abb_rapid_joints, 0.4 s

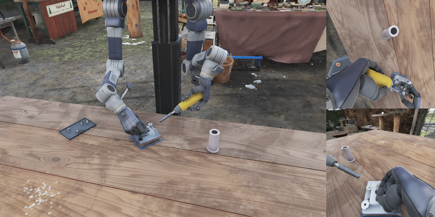R joints 0 19 -19 69 52 -60 -13, 476 58 47, -32 55 -78, 86 50 0, 0, tips 18 40 105, 19 55 107, 7 45 63, -10 43 56, -22 41 51. L joints 58 -4 -28 120 28 -105 90, 383 217 149, 45 -79 -43, -1 -48 88, 28, tips 16 -25 124, 23 -68 124, 6 -67 123, -10 -43 56, -22 -42 51. Torso joints 620. Base. Camera 1216 359 662, -81 -24 -54, -26 96 -4
T_ROB_R: MoveAbsJ [-0.1,19.4,-18.9,69.1,52.4,-59.6,-13.2], vmax, fine, tool0;
T_ROB_R: g_MoveTo 0.0;
T_ROB_R: Set_thumb [18.3,40.2,105.3];
T_ROB_R: Set_index [18.8,54.7,107.0];
T_ROB_R: Set_middle [6.6,44.7,62.8];
T_ROB_R: Set_ring [-10.3,43.1,56.2];
T_ROB_R: Set_little [-22.0,41.5,51.0];
T_ROB_L: MoveAbsJ [58.1,-3.7,-28.0,119.9,28.1,-105.4,89.9], vmax, fine, tool0;
T_ROB_L: g_MoveTo 28.2;
T_ROB_L: Set_thumb [15.9,-24.6,123.9];
T_ROB_L: Set_index [22.5,-68.2,124.3];
T_ROB_L: Set_middle [5.7,-67.4,123.2];
T_ROB_L: Set_ring [-9.9,-43.1,55.9];
T_ROB_L: Set_little [-21.5,-41.6,51.1];
Set_torso [619.9];
Set_base [0.0,0.0,0.0];

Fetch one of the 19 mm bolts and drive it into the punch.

T_ROB_R: MoveAbsJ [-0.1,19.3,-18.9,69.2,52.4,-59.4,-13.4], vmax, fine, tool0;
T_ROB_R: Set_thumb [18.5,44.9,103.1];
T_ROB_R: Set_index [19.5,49.7,103.9];
T_ROB_R: Set_middle [6.6,44.8,63.4];
T_ROB_R: Set_ring [-10.4,43.3,56.0];
T_ROB_R: Set_little [-21.4,41.5,51.0];
T_ROB_L: MoveAbsJ [57.5,-5.0,-28.2,118.7,27.2,-103.2,89.3], vmax, fine, tool0;
T_ROB_L: g_MoveTo 13.8;
T_ROB_L: Set_thumb [17.8,-53.0,114.1];
T_ROB_L: Set_index [21.9,-58.5,121.9];
T_ROB_L: Set_middle [5.7,-57.2,119.3];
T_ROB_L: Set_ring [-10.0,-43.4,55.6];
T_ROB_L: Set_little [-20.9,-41.1,51.3];
